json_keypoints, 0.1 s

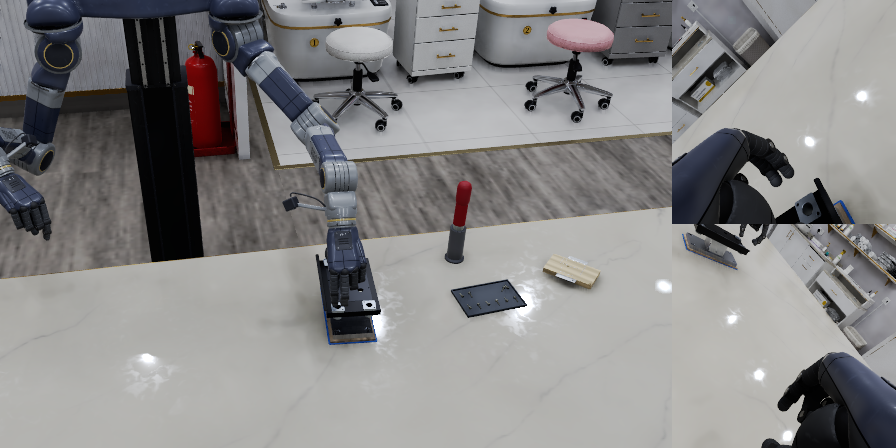R 423 -270 163, 14 12 -98, 75 63 18, 17, tips 16 25 124, 16 69 126, 6 44 74, -10 40 66, -22 39 59. L 701 340 131, 1 2 -100, -100 9 -1, 42, tips 15 -18 125, 24 -75 125, 6 -75 125, -10 -40 66, -21 -39 60. Base. Camera 1896 69 1149, -80 18 -57, 20 98 2
{"right": {"points": [406.3, -283.7, 281.5, 408.7, -281.4, 160.1, 436.5, -258.1, 166.7], "thumb": [15.6, 24.5, 124.1], "index": [15.6, 69.2, 125.6], "middle": [5.8, 43.6, 74.1], "ring": [-9.7, 40.0, 66.1], "little": [-21.6, 39.2, 59.3]}, "left": {"points": [699.5, 337.9, 251.1, 669.7, 343.2, 130.9, 731.5, 337.6, 131.3], "thumb": [14.9, -18.1, 124.7], "index": [23.7, -75.1, 125.4], "middle": [6.2, -75.1, 125.1], "ring": [-9.9, -40.4, 66.1], "little": [-21.0, -38.8, 59.6]}, "base": [0.0, 0.0, 0.000]}

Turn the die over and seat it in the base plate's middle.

{"right": {"points": [406.4, -283.7, 281.5, 408.8, -281.2, 160.1, 436.4, -258.0, 166.7], "thumb": [16.0, 24.5, 124.2], "index": [15.9, 68.7, 125.7], "middle": [5.7, 43.7, 74.3], "ring": [-9.7, 40.0, 65.9], "little": [-21.6, 39.2, 59.4]}, "left": {"points": [697.9, 338.6, 258.1, 668.0, 344.0, 137.9, 730.0, 338.4, 138.4], "thumb": [15.0, -17.9, 124.7], "index": [23.7, -75.2, 125.4], "middle": [6.2, -75.2, 125.1], "ring": [-10.0, -40.5, 66.2], "little": [-20.8, -38.7, 59.6]}}
